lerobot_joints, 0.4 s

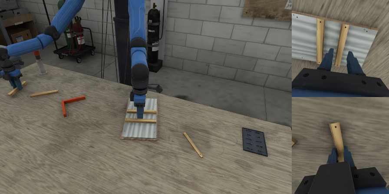R joints 12 46 44 0 -89 -30, 669 -342 23, -1 0 -100, 30 -95 0, 21. L joints 28 45 53 0 -98 -96, 614 498 73, 0 0 -100, 93 37 0, 40. Torso joints 611. Base. Camera 1244 813 665, -74 -34 -58, -42 91 1
{"right_j1.pos": 12.3, "right_j2.pos": 45.5, "right_j3.pos": 43.8, "right_j4.pos": 0.1, "right_j5.pos": -89.1, "right_j6.pos": -29.8, "right_grip.pos": 22, "left_j1.pos": 28.0, "left_j2.pos": 45.4, "left_j3.pos": 52.9, "left_j4.pos": 0.3, "left_j5.pos": -98.0, "left_j6.pos": -96.5, "left_grip.pos": 43, "t1.pos": 611.4, "forward.pos": 0.0, "left.pos": 0.0, "turn_left.pos": 0.0}

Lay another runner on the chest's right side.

{"right_j1.pos": 9.5, "right_j2.pos": 41.1, "right_j3.pos": 59.5, "right_j4.pos": 0.1, "right_j5.pos": -100.5, "right_j6.pos": -33.1, "right_grip.pos": 0, "left_j1.pos": 28.0, "left_j2.pos": 45.5, "left_j3.pos": 52.8, "left_j4.pos": 0.3, "left_j5.pos": -98.0, "left_j6.pos": -96.5, "left_grip.pos": 43, "t1.pos": 611.3, "forward.pos": 0.0, "left.pos": -0.1, "turn_left.pos": 0.0}
